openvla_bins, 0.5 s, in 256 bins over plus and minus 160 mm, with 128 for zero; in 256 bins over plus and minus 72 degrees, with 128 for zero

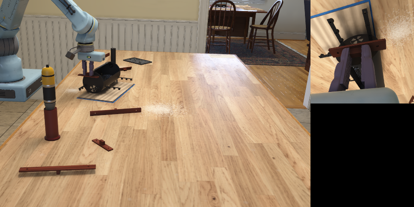R -283 -129 1465, -4 94 34, -96 -14 26, 17. Base. Camera 488, 3 -94 -34

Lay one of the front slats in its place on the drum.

131 146 128 127 127 127 51 128 128 128
